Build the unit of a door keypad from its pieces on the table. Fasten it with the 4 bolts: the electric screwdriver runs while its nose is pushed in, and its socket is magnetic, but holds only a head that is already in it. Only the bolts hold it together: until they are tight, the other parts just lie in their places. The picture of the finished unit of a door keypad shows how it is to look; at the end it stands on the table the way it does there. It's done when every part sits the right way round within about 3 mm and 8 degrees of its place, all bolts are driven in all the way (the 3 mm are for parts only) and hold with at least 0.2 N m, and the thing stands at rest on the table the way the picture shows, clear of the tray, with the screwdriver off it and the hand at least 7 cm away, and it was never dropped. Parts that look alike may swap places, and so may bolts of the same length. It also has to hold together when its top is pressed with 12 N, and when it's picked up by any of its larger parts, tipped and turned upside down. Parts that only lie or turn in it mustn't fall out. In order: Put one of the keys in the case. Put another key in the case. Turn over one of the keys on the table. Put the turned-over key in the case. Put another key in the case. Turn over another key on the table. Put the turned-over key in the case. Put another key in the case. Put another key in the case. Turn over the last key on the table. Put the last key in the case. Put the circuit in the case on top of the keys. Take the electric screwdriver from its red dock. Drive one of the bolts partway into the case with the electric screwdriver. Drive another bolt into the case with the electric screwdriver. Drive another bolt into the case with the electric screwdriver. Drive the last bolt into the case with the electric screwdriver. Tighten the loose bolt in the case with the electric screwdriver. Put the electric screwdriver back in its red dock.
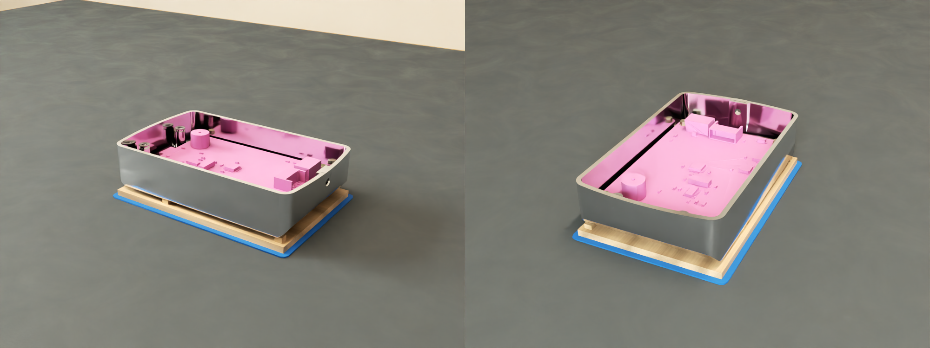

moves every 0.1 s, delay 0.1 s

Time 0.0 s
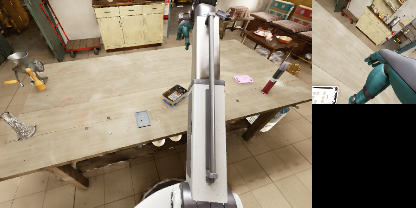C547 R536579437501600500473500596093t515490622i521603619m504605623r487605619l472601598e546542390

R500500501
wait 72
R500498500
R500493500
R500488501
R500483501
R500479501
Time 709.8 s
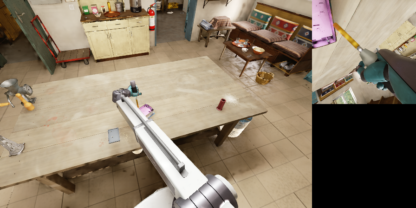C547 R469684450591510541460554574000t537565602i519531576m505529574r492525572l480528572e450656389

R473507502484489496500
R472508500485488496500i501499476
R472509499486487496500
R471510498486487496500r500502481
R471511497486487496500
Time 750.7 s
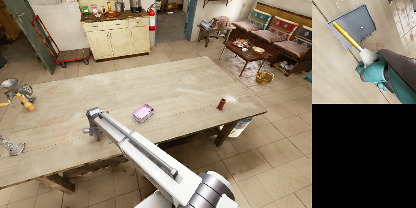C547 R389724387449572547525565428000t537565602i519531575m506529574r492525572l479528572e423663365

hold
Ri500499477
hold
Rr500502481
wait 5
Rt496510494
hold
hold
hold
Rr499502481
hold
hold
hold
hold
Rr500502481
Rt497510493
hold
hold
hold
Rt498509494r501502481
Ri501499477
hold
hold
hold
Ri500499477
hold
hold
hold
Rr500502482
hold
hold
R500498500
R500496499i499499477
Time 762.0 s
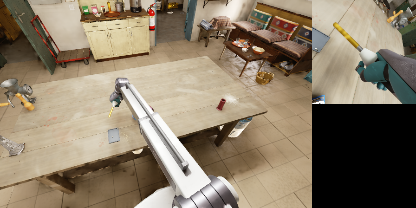C547 R427702430521597512402521505000t537565602i519531575m506529574r492525572l479528572e457644404

R519505492492517502500i499499478
R518505490492517502500m500501490
R517505488492517503500
R516505487492517503500
R515505486492517502500
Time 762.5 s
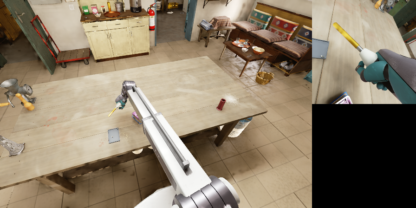C547 R436705424517598492407519533000t537565602i519531575m506529574r492525572l479528572e466647400

R514505484492517502500t496510494r500502481
R512505482491517502500
R511504482491517503500
R508502488494512502500i500499478
hold
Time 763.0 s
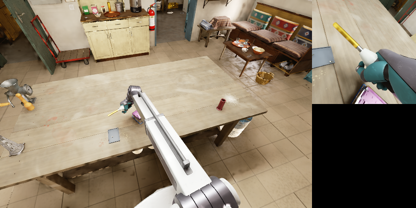C547 R443709414506596471422522559000t536565602i519531575m506529574r492525572l479528572e475651391

hold
R501499501
hold
hold
R502499498499502500500
R505501491496509501500
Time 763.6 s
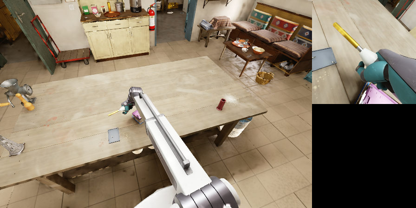C547 R443709413505595470423523560000t536565602i519531575m506529574r492525572l479528572e475651391

R507503484493514502500
R507504479491517503500t497510493
R506505478491517502500i501499478
R505504478491517502500r499502481
R503504478491516502500
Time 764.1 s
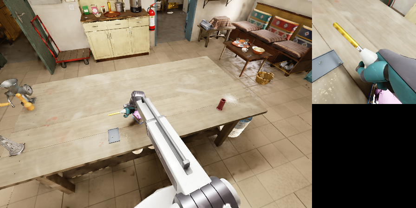C547 R446711405494591459439529573000t536565602i519531575m506529574r492525572l479528572e479653384

R502504477490516502500t498509494
R501503477490516502500
R500502478490517502500r500502481
R498501478491516502500i500499478
R497501478491516501500
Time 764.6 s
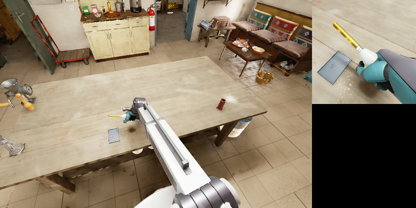C547 R445714392475582448461541583000t537565601i519531575m506529574r491525572l479528572e482656373

R497501478490516501500
R496500478490516501500
R494500478490516501500
R493499479490516501500m499501490
R492499480490516501500r501502481
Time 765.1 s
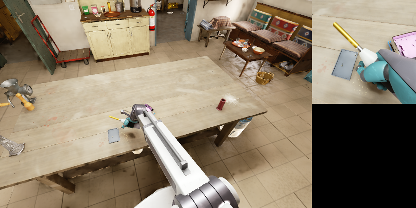C547 R441714379455570445488556582000t537565601i519531575m506529574r492525572l479528572e482657360

R491499481490516501500
R490499482490516501500
R489498482490515501500m500501490
R489498483490515501500
R488498484490516501500i499500478
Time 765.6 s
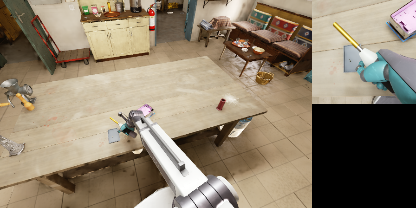C547 R436714369439560448507569572000t537565601i519531575m505529574r492525572l479528572e480658353

R488498486490516500500m501501490
R487498487489516500500
R486497488489516500500r500502481
R485498489490516501500t497509494
R484498490490515500500i500499478
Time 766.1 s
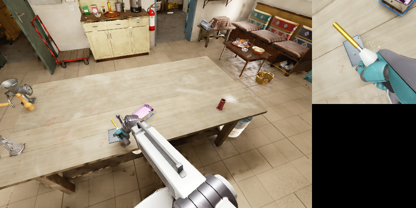C547 R428713362424550458525581553000t537565601i519531575m506529574r492525572l479528572e476658345

R485499492489515500500
R485499495489516500500
R485500496490516500500
R485500497490516500500
R485500499490516500500
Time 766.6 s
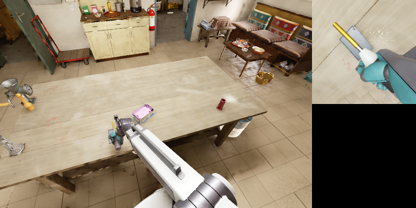C547 R419712358413543474536589527000t537566601i519531575m506529574r492525572l479528572e469658342

R484500500489516499500
R485501502489516499500
R486502503490516499500
R486503504490516500500
R487504505490515499500t496509495i500499478m500501490
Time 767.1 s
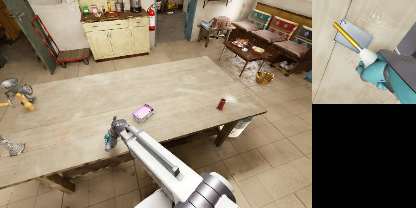C547 R409713359408539495540592496000t537566601i519531575m506529574r492525572l479528572e461660341

R488505506490514499500
R490505506491513499500
R493505505493510499500r499502481
R497504504496506499500
R499501502498503499500
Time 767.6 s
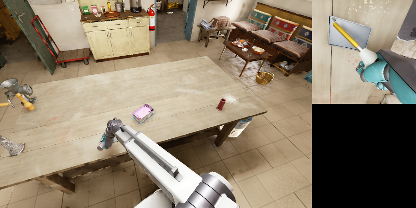C547 R404716362409540509537589474000t536565602i519531575m506529574r492525572l479528572e456662343

R501499501
R501499501r500502481
Rt497510494
hold
Ri501499478
hold
Rt498510494
hold
R501499501499500499500r501502481
hold
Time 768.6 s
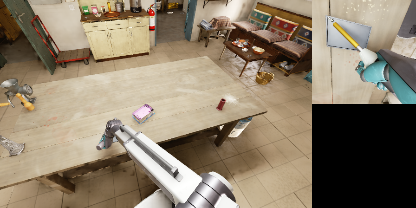C547 R403717362409541511536589472000t537565602i519531575m506529574r492525572l479528572e455663344

Ri500499478
hold
hold
Rr500502481
hold
Rt497510493
hold
Ri499500478
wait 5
Ri500499478
R501500502
R502502503
R502503505
R502504505r499502481
